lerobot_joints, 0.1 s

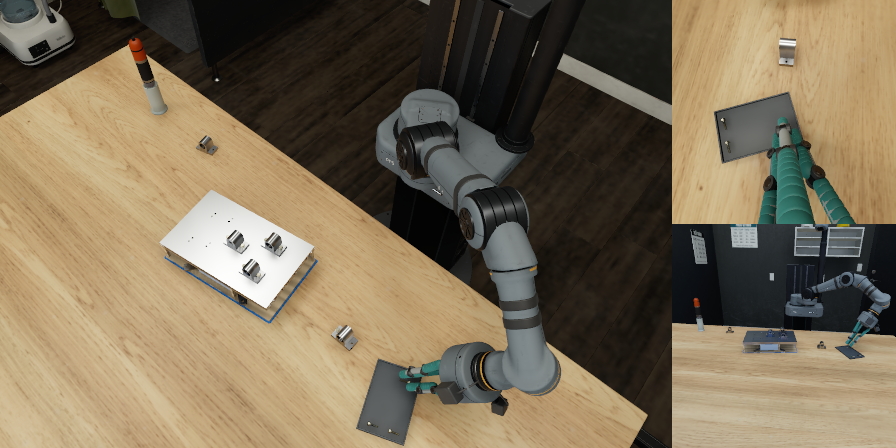R joints -32 -23 58 67 -54 93 78, 510 320 35, 17 -52 -84, -66 -69 29, 17. Torso joints 647. Base. Camera 866 438 1080, -42 -38 -83, -67 74 0
{"j1.pos": -32.4, "j2.pos": -23.3, "j3.pos": 57.9, "j4.pos": 67.4, "j5.pos": -54.3, "j6.pos": 92.9, "j7.pos": 78.4, "grip.pos": 14, "t1.pos": 647.2, "forward.pos": 0.0, "left.pos": 0.0, "turn_left.pos": 0.0}

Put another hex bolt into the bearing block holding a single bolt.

{"j1.pos": -33.8, "j2.pos": -22.8, "j3.pos": 59.4, "j4.pos": 66.2, "j5.pos": -56.8, "j6.pos": 94.6, "j7.pos": 79.5, "grip.pos": 14, "t1.pos": 647.2, "forward.pos": 0.0, "left.pos": -0.2, "turn_left.pos": 0.0}
